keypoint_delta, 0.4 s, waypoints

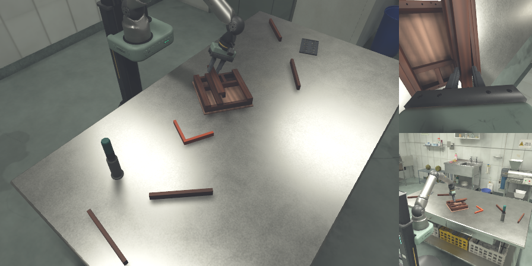R 67 825 1113, -38 91 -14, -90 -40 -15, 29. Base. Camera 933, 0 75 66, 100 0 0

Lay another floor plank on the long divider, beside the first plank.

R525523518483492492502496492
